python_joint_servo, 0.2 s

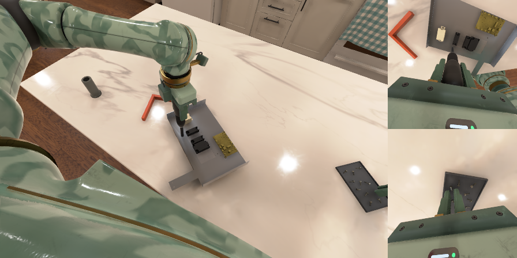R joints 45 44 -39 65 89 -97 -30, 519 -423 25, 4 8 -100, -90 43 0, 9. L joints 89 54 -94 123 113 -102 69, 393 221 181, -1 0 -100, -52 -85 1, 35. Torso joints 336. Base. Head 28 58. Camera 127 32 598, 47 25 -85, 47 -88 0
right.servo_j([0.783, 0.775, -0.676, 1.132, 1.553, -1.686, -0.515])
right.gripper.move(0.009)
left.servo_j([1.550, 0.945, -1.638, 2.143, 1.964, -1.773, 1.209])
left.gripper.move(0.035)
torso.move(0.336)
base.move(0.000, 0.000, 0.000)
head.move(0.490, 1.011)

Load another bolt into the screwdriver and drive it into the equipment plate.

right.servo_j([0.781, 0.769, -0.677, 1.122, 1.545, -1.677, -0.522])
right.gripper.move(0.010)
left.servo_j([1.543, 0.946, -1.640, 2.143, 1.956, -1.769, 1.206])
left.gripper.move(0.025)
head.move(0.489, 1.011)
